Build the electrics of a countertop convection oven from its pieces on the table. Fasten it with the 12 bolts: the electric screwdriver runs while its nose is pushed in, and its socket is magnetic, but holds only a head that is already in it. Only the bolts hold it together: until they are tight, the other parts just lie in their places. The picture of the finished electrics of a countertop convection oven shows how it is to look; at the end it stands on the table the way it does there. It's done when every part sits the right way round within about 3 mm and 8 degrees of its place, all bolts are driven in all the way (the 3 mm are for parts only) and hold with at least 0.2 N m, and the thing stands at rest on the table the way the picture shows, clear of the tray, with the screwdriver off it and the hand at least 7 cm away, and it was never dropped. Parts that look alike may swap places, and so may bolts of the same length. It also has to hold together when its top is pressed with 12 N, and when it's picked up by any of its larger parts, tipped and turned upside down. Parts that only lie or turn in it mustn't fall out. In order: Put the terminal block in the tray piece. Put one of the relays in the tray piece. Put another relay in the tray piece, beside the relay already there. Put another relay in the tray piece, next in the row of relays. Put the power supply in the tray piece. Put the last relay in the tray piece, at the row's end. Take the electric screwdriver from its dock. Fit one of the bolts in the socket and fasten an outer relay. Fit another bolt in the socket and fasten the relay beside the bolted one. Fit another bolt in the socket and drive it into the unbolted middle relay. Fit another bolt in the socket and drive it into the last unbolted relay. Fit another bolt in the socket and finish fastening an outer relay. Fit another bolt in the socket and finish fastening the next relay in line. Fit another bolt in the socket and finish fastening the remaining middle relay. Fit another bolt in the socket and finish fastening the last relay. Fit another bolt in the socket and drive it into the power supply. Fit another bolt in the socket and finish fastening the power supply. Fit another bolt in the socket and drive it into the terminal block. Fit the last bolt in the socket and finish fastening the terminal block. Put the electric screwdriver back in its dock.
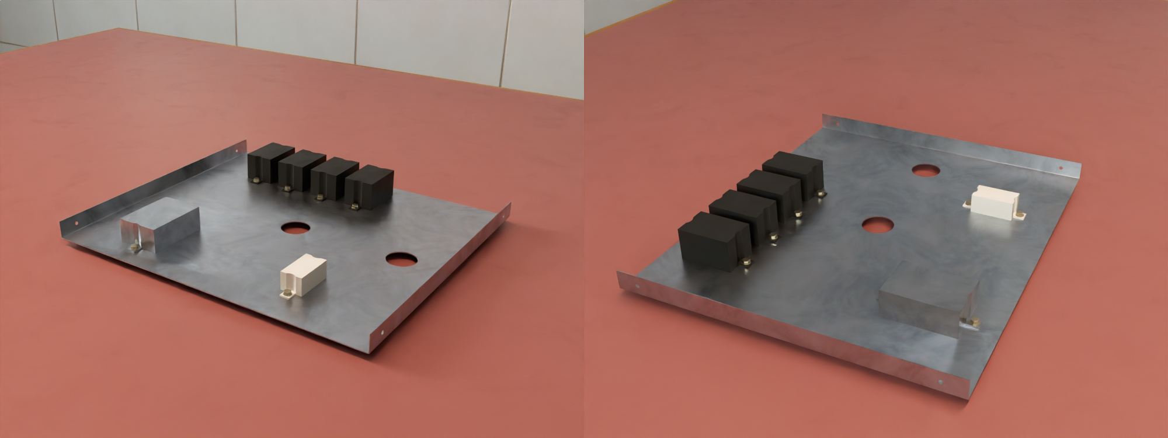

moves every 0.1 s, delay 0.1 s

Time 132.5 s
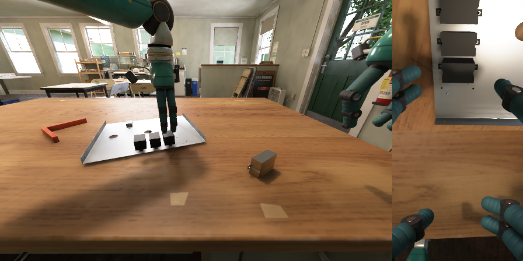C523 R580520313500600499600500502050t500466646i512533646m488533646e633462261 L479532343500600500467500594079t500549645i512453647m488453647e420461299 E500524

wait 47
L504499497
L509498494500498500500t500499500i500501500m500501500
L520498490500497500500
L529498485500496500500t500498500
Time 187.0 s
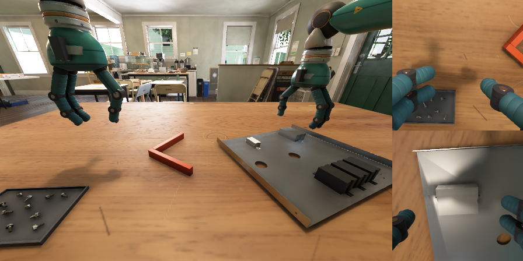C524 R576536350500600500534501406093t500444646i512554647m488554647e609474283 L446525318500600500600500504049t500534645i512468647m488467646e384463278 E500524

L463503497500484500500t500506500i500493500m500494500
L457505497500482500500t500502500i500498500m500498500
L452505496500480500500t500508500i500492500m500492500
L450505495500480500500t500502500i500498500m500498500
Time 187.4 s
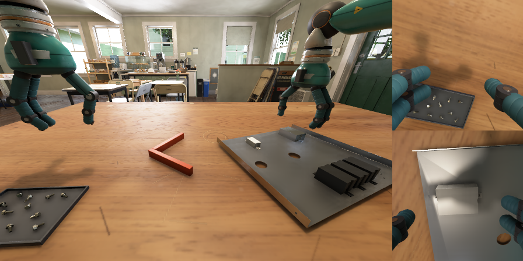C524 R576536350500600501534501406093t500444646i512554647m488554647e609474283 L429527316500600500596500529058t500538645i512463647m488463646e376462268 E500524

L450504495500480500500t500507500i500493500m500493500
L450503495500479500500
L451504496500480500500
L451505496500480500500
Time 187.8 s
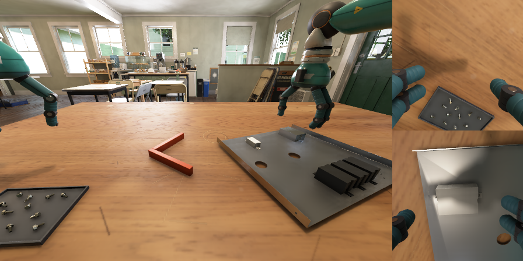C524 R576536350500600501534501406093t500444646i512554647m488554647e609474283 L408528314500600500582500557071t500545645i512457647m488457647e368458254 E500524

L451506495500480500500
L451506495500480500500m500499500
L451505496500480500500
L451505497500480501500
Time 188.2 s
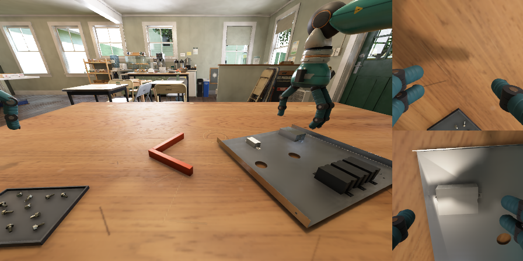C524 R576536350500600501534501406093t500444646i512554647m488554647e609474283 L386531312501600500561500579073t500546645i512456647m488455647e364454244 E500524

L451505497500480501500
L451506496500480500500
L451505497500480500500
L452504498500481500500
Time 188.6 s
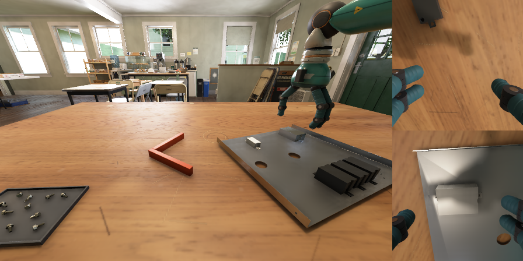C524 R576536350500600501534501406093t500444646i512554647m488554647e609474283 L365533311501600500534500594073t500546645i512456647m488455647e363453239 E500524

L457503498500482501500
L462503498500484501500e501501504
L473502498500488500500
L483501498500493500500
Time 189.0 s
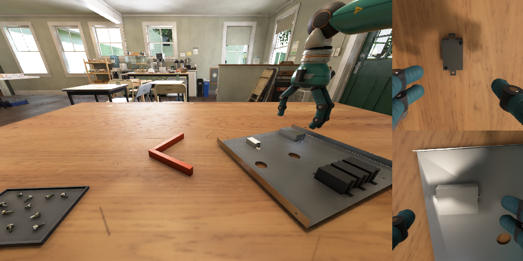C524 R576536350500600501534501406093t500444646i512554647m488554647e609474283 L347534310501600500509500600073t500546645i512456647m488455647e363454240 E500524

L491502497500496501500
hold
L499500500
hold
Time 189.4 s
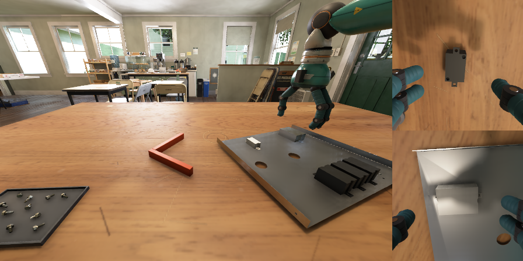C524 R576536350500600500534501406093t500444646i512554647m488554647e609474283 L343535309500600500504500600073t500546645i512456647m488455647e363455240 E500524

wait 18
L500502499t500497500i500502500m500502500
L500505499t500494500i500505500m500505500
L500510499t500489500i500508500m500508500
L501516499t500484498i500512499m500513499
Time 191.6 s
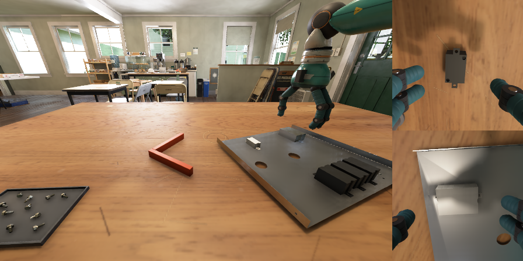C524 R576536350500600501534501406093t500444646i512554647m488554647e609474283 L343536309500600500504500600069t500543645i512457647m488457647e363455240 E500524

L501520499t500487498i500511499m500511499
L500521500t500486497i500513498m500513498
L500519500t500505502i500499501m500499501
L500515500t500508502
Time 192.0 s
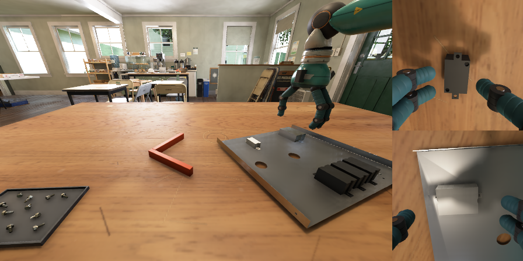C524 R576536350500600501534501406093t500444646i512554647m488554647e609474283 L343544309500600500504500600040t500527643i512470646m488470645e363458242 E500524

L500511500i500494501
L499507500
L499503500
hold
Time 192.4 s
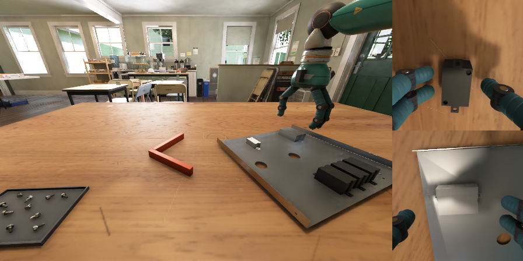C524 R576536350500600501534501406093t500444646i512554647m488554647e609474283 L343549309500600500504500600051t500534645i512466647m488467647e363460243 E500524

hold
Lt500492500i500508500m500509500
Lt500488500i500512500m500512500
Lt500488500i500512500m500512500
Lt500489500i500512500m500511500
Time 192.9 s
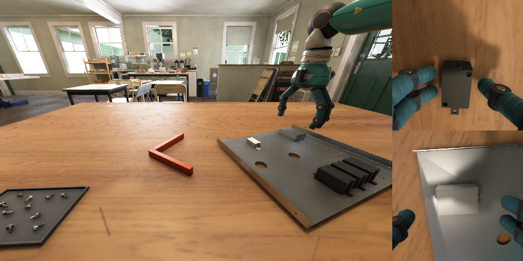C524 R576536350500600501534501406093t500444646i512554647m488554647e609474283 L343549309500600500504500600039t500528645i512472647m488473647e363460243 E500524

Lt500496499i500503499m500504499
Lt500492497i500506498m500507497
Lt500487494i500509496m500511495
Lt500486494i500510496m500511496
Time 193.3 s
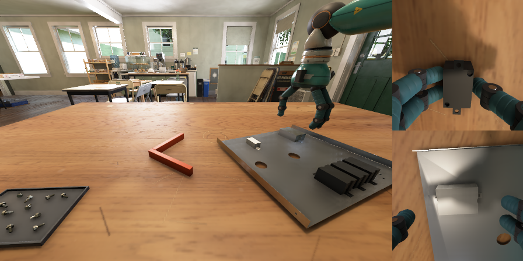C524 R576536350500600501534501406093t500444646i512554647m488554647e609474283 L343549309500600500504500600026t500522645i512479646m488479647e363460243 E500524

Lt500486495i500511497m500512497
hold
hold
hold
